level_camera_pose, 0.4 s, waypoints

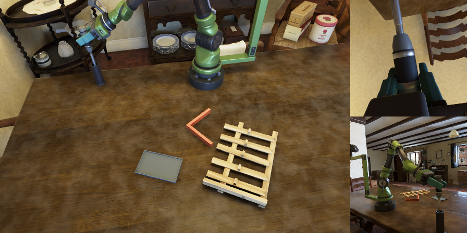R -406 508 899, -89 44 -12, 13 0 -99, 34. Camera 1508, -3 74 67, 100 4 0
R398627475411544488513500401034

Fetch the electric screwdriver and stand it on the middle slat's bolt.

R403620467411544487514500401024
